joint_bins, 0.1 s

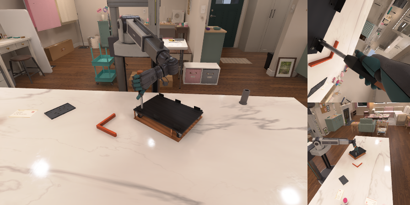R joints -30 77 151 -76 -88 17, 663 113 214, -14 -96 -25, 99 -12 -8, 0, tips 65 96 79, 21 40 85, 5 32 79, -11 31 74, -28 38 72. Torso joints 685. Base. Camera 1412 296 573, -85 -8 -52, -9 100 -1

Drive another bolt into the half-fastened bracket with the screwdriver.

128 127 128 128 128 129 0 128 128 128 128 128 128 128 128 128 128 128 128 128 128 128 128 128 128 128
